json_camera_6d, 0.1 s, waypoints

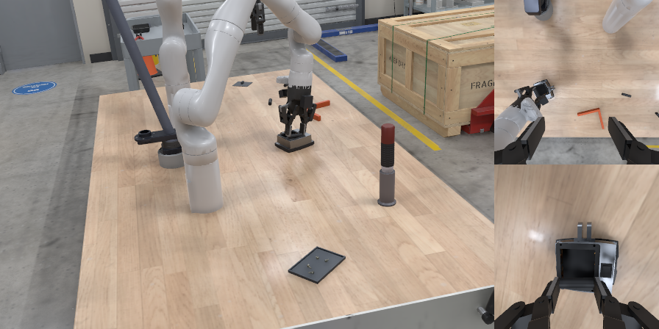R 157 -116 1877, -6 94 33, 85 -12 51, 48. L 35 -450 1928, 8 91 41, -20 -39 90, 85. Camera 753, -9 -91 -41
{"right": {"position": [0.157, -0.116, 1.877], "rotation": [-0.521, -0.314, 0.794, 0.851, -0.125, 0.510], "gripper": 0.048}, "left": {"position": [0.035, -0.450, 1.928], "rotation": [-0.977, 0.157, -0.146, -0.197, -0.389, 0.900], "gripper": 0.085}}

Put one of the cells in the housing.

{"right": {"position": [0.156, -0.111, 1.878], "rotation": [-0.522, -0.317, 0.792, 0.849, -0.281, 0.448], "gripper": 0.043}, "left": {"position": [0.035, -0.450, 1.928], "rotation": [-0.977, 0.157, -0.146, -0.197, -0.389, 0.900], "gripper": 0.085}}
